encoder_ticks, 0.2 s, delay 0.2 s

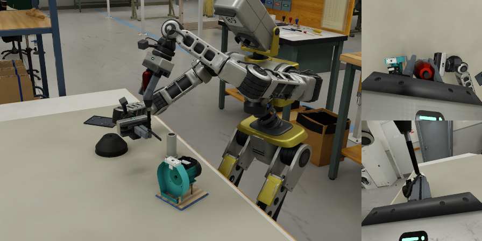R joints 44 32 -38 81 132 -53 103, 540 -50 176, 18 98 3, 98 -18 0, 2. L joints 102 1 -66 66 69 -99 46, 548 -44 324, 46 -11 -88, -26 -97 -1, 30. Torso joints 309. Base. Camera 1278 920 724, -62 -68 -38, -74 67 1
2544,2409,1612,2966,3546,1442,3220,2,3213,2062,1301,2804,2835,920,2573,30,309,0,0,2048

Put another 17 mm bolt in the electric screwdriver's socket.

2544,2406,1611,2964,3547,1436,3217,5,3216,2063,1305,2803,2832,925,2573,20,309,0,0,2048
